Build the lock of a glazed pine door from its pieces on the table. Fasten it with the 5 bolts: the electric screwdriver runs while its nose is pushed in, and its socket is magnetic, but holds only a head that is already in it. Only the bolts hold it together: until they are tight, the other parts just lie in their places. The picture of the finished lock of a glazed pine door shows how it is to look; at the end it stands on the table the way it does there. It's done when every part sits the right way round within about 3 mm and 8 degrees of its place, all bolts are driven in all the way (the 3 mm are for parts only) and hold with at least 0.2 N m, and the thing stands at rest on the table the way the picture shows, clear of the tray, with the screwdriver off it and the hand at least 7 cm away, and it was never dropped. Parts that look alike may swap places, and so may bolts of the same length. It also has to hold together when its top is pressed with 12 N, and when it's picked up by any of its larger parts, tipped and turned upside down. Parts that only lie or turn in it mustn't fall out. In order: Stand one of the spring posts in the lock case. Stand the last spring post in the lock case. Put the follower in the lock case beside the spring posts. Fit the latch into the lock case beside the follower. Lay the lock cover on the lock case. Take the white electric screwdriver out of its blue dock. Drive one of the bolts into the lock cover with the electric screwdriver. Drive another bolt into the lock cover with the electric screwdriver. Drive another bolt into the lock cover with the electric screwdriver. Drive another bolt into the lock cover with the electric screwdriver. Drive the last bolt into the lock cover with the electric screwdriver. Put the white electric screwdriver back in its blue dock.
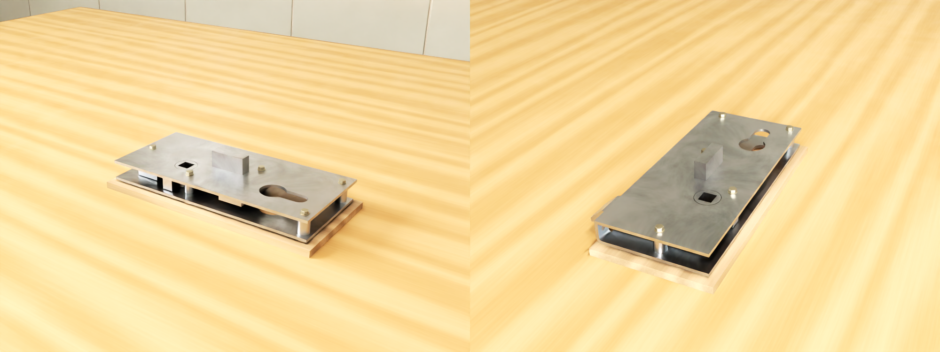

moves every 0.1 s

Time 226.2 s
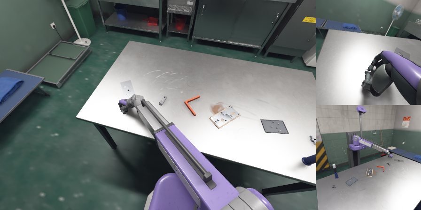C556 R435724388473594480441500581000t518534604i519559605m507534579r492529571l483531563e481670358 E517555

R499495499512500483500
R500495499512500483500
R500496499512500483500
R500497499513500483500
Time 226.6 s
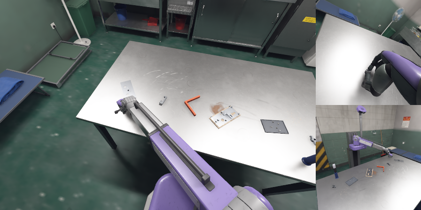C556 R436724389495600495441501581000t518534604i519559605m507534579r492529571l483531563e472666351 E517555

R499497498513499483500
R498498498513499483500
R499498499512500483500
R499498499512500483500i501497498
